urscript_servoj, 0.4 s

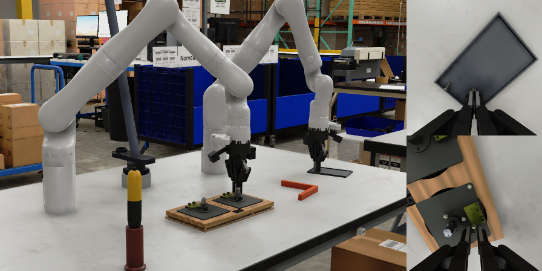R joints 48 46 -8 88 7 47 11, 381 89 819, 0 0 -100, -94 35 0, 11. L joints -40 37 11 119 -15 25 3, 323 613 788, 0 0 -100, 86 -51 0, 2. Camera 1469 -1156 1275, -69 70 -18, 71 71 1
servoj([0.8354, 0.7949, -0.1334, 1.5340, 0.1307, 0.8162, 0.1911]) # right
rq_move(222) # right
servoj([-0.6916, 0.6466, 0.1861, 2.0708, -0.2658, 0.4397, 0.0493]) # left
rq_move(249) # left

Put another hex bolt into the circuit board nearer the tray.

servoj([0.8324, 0.7655, -0.1383, 1.5229, 0.1270, 0.8568, 0.1934]) # right
servoj([-0.6821, 0.6045, 0.1936, 2.0610, -0.2440, 0.5006, 0.0557]) # left
rq_move(255) # left
